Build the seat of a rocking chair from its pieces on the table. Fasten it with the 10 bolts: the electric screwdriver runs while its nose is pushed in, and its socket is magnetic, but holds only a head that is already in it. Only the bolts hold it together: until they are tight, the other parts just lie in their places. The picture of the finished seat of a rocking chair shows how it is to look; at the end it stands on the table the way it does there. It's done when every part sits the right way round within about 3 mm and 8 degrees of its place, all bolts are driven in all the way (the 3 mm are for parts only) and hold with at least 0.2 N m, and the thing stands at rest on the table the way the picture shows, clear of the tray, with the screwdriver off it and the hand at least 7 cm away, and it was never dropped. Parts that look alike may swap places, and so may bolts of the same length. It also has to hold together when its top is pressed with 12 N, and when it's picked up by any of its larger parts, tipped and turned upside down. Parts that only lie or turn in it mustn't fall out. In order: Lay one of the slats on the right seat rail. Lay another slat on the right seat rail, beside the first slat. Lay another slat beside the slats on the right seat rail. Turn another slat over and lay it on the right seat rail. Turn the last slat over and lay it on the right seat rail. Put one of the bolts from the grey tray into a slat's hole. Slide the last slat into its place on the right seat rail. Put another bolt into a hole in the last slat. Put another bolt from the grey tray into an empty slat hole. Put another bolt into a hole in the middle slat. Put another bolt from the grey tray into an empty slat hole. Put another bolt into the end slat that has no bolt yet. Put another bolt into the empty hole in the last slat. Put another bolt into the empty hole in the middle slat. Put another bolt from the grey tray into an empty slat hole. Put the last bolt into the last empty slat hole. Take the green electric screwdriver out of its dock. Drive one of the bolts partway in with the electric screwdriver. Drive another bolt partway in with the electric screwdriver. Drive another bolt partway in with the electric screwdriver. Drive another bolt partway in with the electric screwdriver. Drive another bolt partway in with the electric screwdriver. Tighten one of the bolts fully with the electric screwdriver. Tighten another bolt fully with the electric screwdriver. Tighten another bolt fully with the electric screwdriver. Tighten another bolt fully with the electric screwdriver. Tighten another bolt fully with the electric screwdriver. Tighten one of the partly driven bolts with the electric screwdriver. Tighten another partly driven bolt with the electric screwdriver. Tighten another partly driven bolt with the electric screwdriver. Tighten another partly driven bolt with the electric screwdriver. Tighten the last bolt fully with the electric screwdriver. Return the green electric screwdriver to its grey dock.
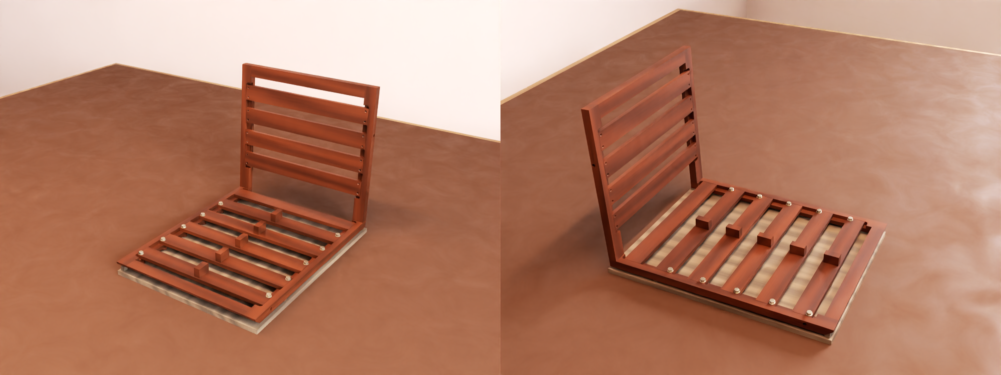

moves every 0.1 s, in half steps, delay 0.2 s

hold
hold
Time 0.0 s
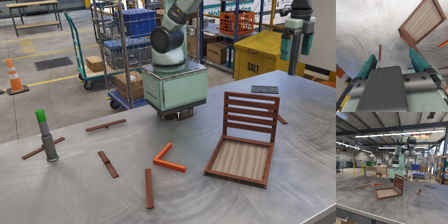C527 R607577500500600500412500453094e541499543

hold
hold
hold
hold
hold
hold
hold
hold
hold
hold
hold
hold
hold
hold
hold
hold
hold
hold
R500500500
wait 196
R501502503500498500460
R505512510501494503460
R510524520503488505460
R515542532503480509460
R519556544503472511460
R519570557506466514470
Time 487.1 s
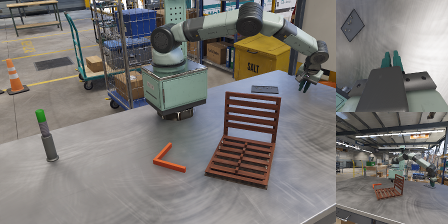C527 R652639570505589545577525441011e575549540

R498518604501476490500
R491518604499476489500
R488518601499476489500
R487520605499476489500
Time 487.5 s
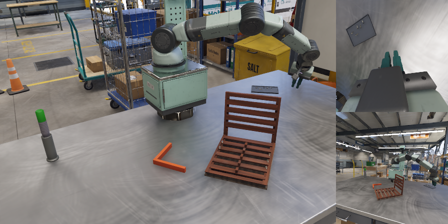C527 R652643593504589546588519456011e580551549

R484524602499476489500
R482524601499476489500
R479524598499476489500
R477524589499478489500
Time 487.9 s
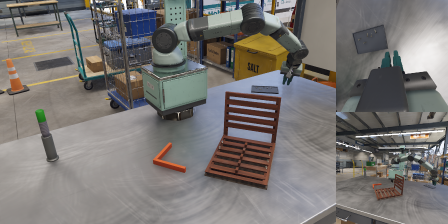C527 R649647615503589546596511473011e583552560

R475524584499480491500
R476522574499484491500
R481520559500486494500
R488518538499490496500
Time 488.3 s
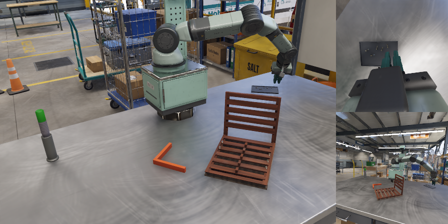C527 R644653635502589545599504489011e584555571

R491516527
R496510513501498498500
hold
hold
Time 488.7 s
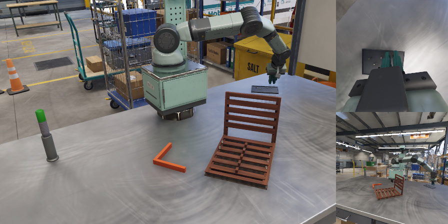C527 R641657643502589545600501495011e585558577

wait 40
R500502500504500499500
R501504498511500499500
R501506498517500499500
R501506498523500499500
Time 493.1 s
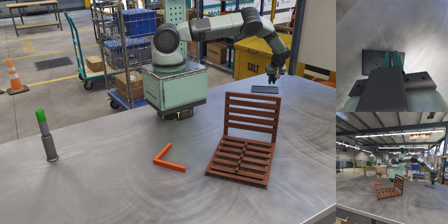C527 R641657643502588547600500496011e585559576

R501506498526500498500
R499506497526500498500
R499506497525500500500
R499504497525500500500
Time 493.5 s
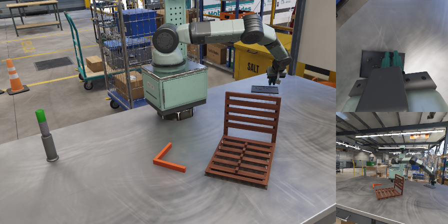C527 R641658643503580560600500495011e585566567

R499504497523500499500
R501504498520500498500
R501506498515500499500
R501508498511500499500
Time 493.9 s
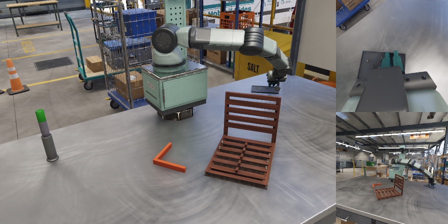C527 R641659642503568573600500496011e584577557

R501508498
R499506502
R499506502
R500506500
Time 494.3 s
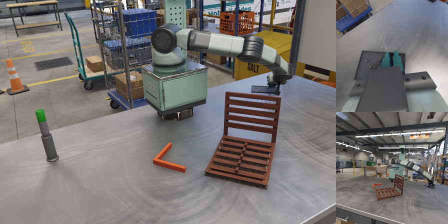C527 R641660642503562579600500496011e582583554

R500504500
hold
R500502500
R500504500
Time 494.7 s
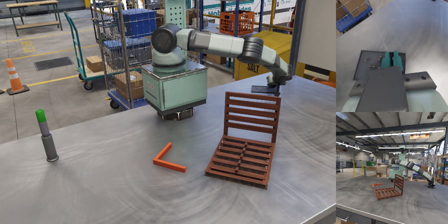C527 R641662642503562579600500496011e582584554

hold
R500500500
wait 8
R499502502500500500496
hold
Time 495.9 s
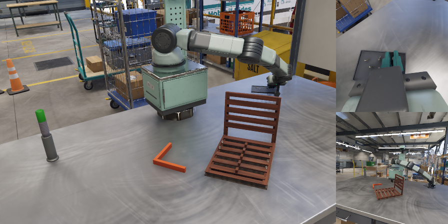C527 R641662642503562579600500496011e582584555

R500502500500500500497
hold
hold
R500502500500500500497
hold
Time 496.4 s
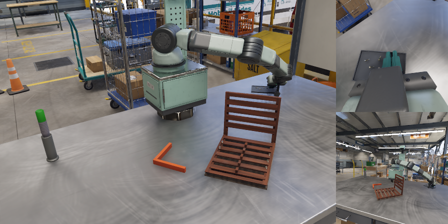C527 R641662642503561579600500496006e582584555

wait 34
R500498500
R500488500
R501472496499500502500
R507456479496504505500
R514452458493506508500
R524466432491510514500
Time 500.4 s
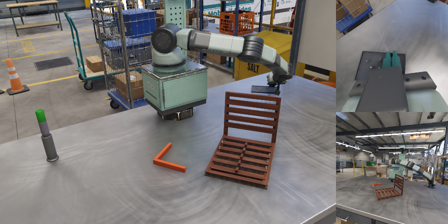C527 R641659642503562579600501496006e582582554

R532482409489516515500
R532494401489518515500
R531498397489518513500
R524500399490518511500
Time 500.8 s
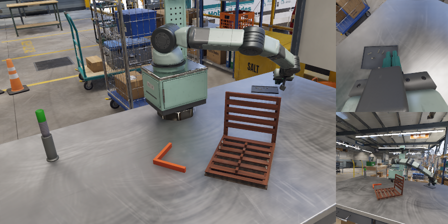C527 R646652628504567574599509487006e582572549

R520500399489518509500
R514502397489518509500
R512502399489518509500
R509500394489520509500
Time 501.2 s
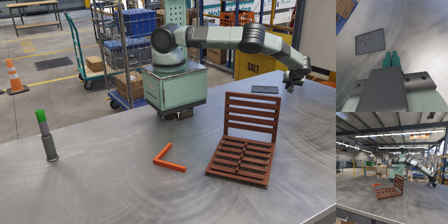C527 R652651605508573568595516472006e579568543

R507500393489520509500
R503502394489518507500
R499504394489518507500
R490502394489520509500
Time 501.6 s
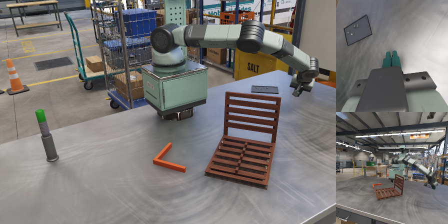C527 R654651583512579560588519457006e576565536

R485500398489520509500
R484498394487520508500
R485500392487518508500
R481500397489518509500
